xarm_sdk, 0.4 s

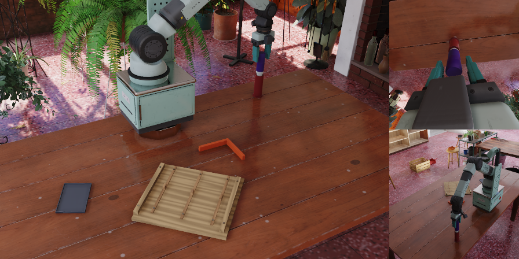R -36 538 196, 1 0 -100, 6 -100 0, 55. Camera 1553 -698 1068, -73 42 -54, 48 88 2
arm.set_servo_cartesian([-35.7, 538.4, 196.3, -179.9, -0.5, 3.7])
arm.set_gripper_position(501)

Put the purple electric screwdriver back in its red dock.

arm.set_servo_cartesian([-36.6, 537.5, 252.7, -180.0, -0.4, 3.6])
